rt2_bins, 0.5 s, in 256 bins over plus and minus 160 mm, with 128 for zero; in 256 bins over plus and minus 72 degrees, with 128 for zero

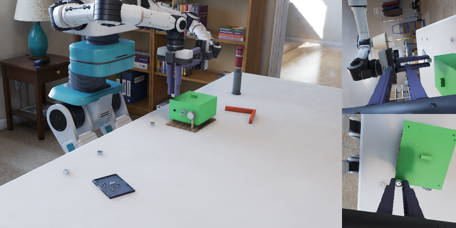R 426 -54 133, 0 0 -100, 100 0 0, 17. L 400 75 230, 0 -100 0, 0 0 -100, 30. Camera 1226 -1449 615, -47 81 -34, 86 51 3

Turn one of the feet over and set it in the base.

0 128 132 121 128 128 128 254 128 128 128 128 128 128 195
